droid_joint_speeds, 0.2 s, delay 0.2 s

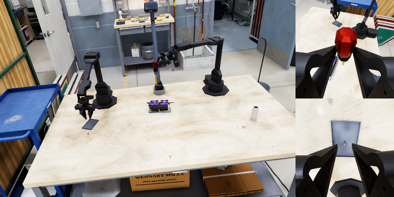R joints -15 -1 123 0 59 2, 357 -550 66, -1 0 -100, -28 -96 1, 30. L joints 72 -3 89 15 40 164, 188 -24 331, 10 -81 -57, -99 -14 3, 30. Camera 1719 -132 1003, -85 1 -52, 7 99 -9

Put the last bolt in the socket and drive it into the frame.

[0.00, 0.05, 0.03, 0.00, -0.08, 0.00, 0.55, 0.00, 0.00, 0.00, 0.00, 0.00, 0.00, 0.70]
